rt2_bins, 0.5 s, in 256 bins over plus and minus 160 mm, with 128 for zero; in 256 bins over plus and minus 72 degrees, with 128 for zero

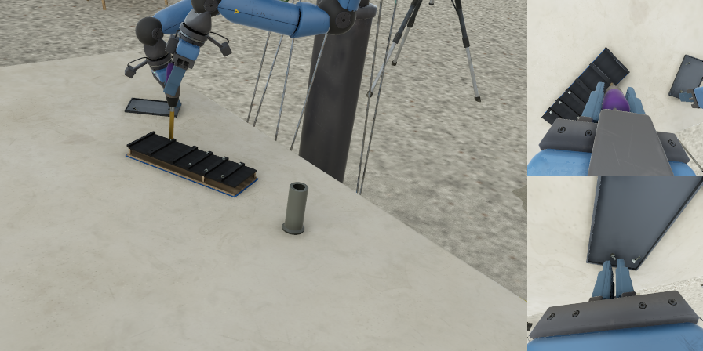R 344 -167 27, -33 6 -94, -20 -98 1, 10. L 483 45 175, 30 -18 -94, -54 -84 -1, 37. Base. Camera 1222 1280 735, -57 -67 -48, -79 61 9

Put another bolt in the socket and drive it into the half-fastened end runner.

0 127 127 121 128 127 132 228 128 127 122 128 128 128 180 128 128 128
